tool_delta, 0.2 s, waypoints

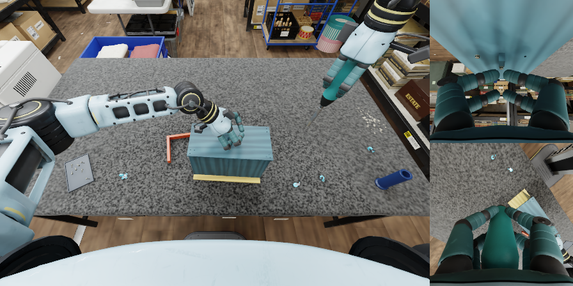R 290 279 332, 1 100 0, -71 0 -71, 8, tips 21 -11 129, 19 13 129, -19 7 128, -19 -8 128. L 81 467 314, 67 74 -4, 5 0 100, 4, tips 19 10 109, 19 -10 109, -19 -10 109, -19 10 109. Base. Head 0 58. Camera 1437, 0 85 53, 100 0 0

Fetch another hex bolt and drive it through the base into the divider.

R500500499500500500492t498522488i500467478m500472479r500528480 L487499485500515501502t500501501i500500500m500500500r500500500 B500500500
